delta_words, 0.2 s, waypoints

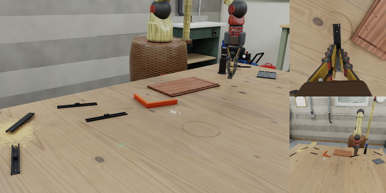R 419 309 1335, 1 100 0, -93 1 36, 7. Base. Camera 389, 0 32 95, 100 -2 0

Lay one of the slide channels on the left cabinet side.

R left 46 up 1 near 13 cw 17 tipleft 1 close 3
